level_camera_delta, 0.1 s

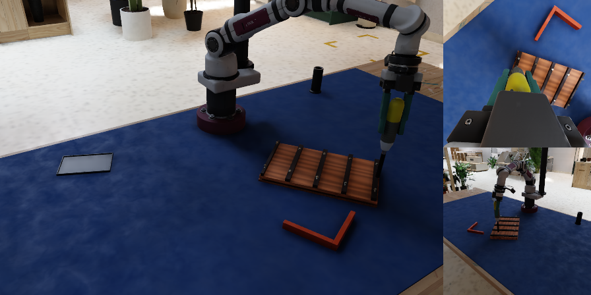R 409 453 819, -3 98 -20, -99 0 15, 33. Camera 653, 0 53 85, 100 -1 0

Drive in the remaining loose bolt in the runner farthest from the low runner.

R492499477499501500490
